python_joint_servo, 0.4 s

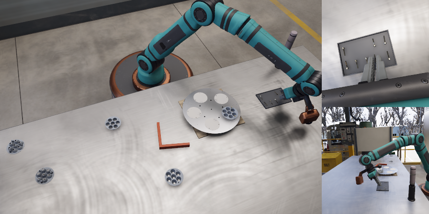R joints -52 31 77 15 95 33, 498 666 35, -45 -15 -88, -31 95 0, 6. Base. Camera 1384 88 1046, -63 -1 -78, -2 100 0
arm.servo_j([-0.914, 0.539, 1.350, 0.266, 1.667, 0.567])
arm.gripper.move(0.006)
base.move(0.000, 0.000, 0.000)

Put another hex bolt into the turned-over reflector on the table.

arm.servo_j([-0.844, 0.448, 1.433, 0.120, 1.548, 0.397])
arm.gripper.move(0.000)
